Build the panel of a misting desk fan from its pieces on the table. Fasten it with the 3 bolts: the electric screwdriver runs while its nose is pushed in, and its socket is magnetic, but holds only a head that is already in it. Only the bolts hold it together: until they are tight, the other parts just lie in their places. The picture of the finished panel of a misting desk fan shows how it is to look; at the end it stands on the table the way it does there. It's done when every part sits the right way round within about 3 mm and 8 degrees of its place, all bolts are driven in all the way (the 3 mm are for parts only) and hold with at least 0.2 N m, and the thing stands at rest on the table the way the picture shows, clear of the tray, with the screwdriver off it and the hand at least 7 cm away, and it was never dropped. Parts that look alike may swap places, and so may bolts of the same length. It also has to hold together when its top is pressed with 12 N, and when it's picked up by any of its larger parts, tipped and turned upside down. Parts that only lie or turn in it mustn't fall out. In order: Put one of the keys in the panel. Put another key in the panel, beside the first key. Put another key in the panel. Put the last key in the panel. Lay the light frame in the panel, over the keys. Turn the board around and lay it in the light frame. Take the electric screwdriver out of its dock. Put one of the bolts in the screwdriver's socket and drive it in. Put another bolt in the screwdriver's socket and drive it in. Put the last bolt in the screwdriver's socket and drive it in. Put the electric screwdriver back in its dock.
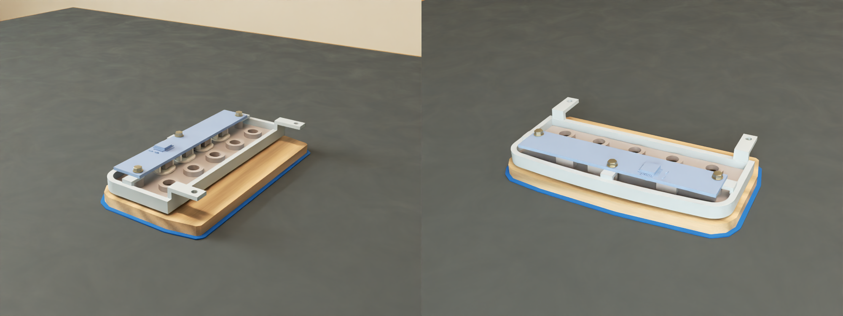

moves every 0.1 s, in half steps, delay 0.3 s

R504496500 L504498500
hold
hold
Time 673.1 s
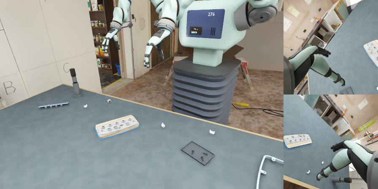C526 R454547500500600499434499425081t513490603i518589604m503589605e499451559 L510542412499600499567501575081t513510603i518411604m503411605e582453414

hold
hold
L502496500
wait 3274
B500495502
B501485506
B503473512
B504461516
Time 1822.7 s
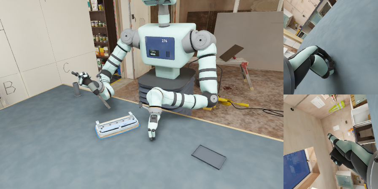C526 R431557436515407466419509441000t561577566i518531572m504522560e431597534 L505636412498600497513503599000t515466589i516455590m505463553e582605449

hold
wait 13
Li501505498
hold
hold
Lt500498500i500502499
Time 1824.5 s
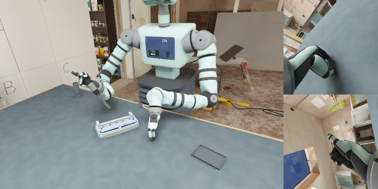C526 R431557436515407466419509441000t561577566i518531572m504522560e431597534 L505636412498600497513503599000t515466589i516454591m505462553e582605449

Lm500500502
hold
Lm500501503
Li501503498
Lt501496499i501504498m500501500
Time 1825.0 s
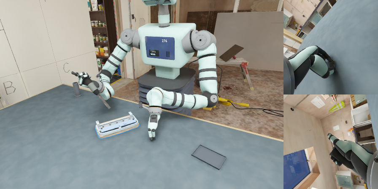C526 R431557436515407466419509441000t561577566i518531572m504522560e431597534 L505636412498600497513503599000t515466590i516455591m505462554e582605449

Lt501496498i501505498m500499499
Lt501495498m500499498
Li501505497
Lm500500498
hold
hold
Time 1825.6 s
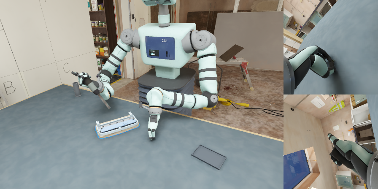C526 R431557436515407466419508441000t561577566i518531572m504522560e431597534 L505636412498600497513503599000t515466590i516455591m505462554e582605449

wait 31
Lt501496498
hold
hold
hold
hold
hold
hold
hold
hold
hold
hold
hold
hold
hold
hold
hold
L502498502
L502496502
L502494502t501496498
L502492502
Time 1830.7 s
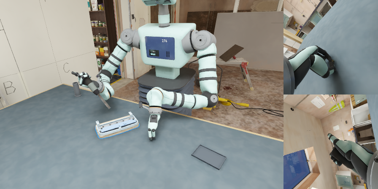C526 R431557436515407466419509441000t561577566i518531572m504522560e431597534 L505636412498600497513503599000t515466589i517455591m505463553e582605449

L500488498500502502500
L499484490499504506500
L496480479501504510500
L493476471503504512500e511480469
L492472463502506516500
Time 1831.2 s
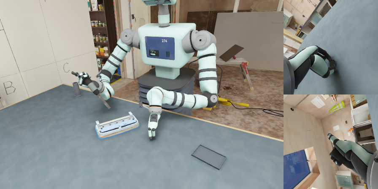C526 R431557436515407466419509441000t561577566i518531572m504522560e431597534 L505635412498600497513503599000t516466590i517455591m505463553e582605449

L491468453504508521500
R504496500 L488468448506510523500
R508498499 L488468446505510527500
R513500493 L490474449505510529500
R519500488 L489476451507512529500
